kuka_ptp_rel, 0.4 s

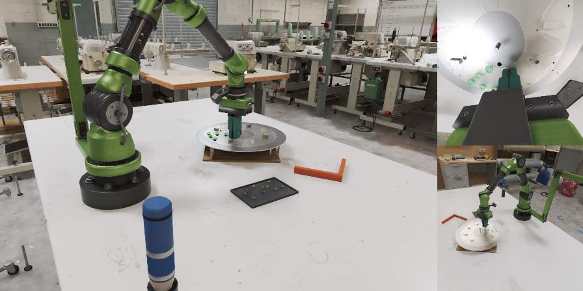R joints -13 26 -7 107 -10 54 -36, 402 55 71, 0 0 -100, 43 -90 0, 6. Camera -172 -743 401, 51 79 -35, 84 -54 1

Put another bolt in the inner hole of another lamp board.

PTP_REL {A1 0.10, A2 0.25, A3 0.05, A4 0.29, A5 0.24, A6 -0.64, A7 0.08}
GRIP(0.1)
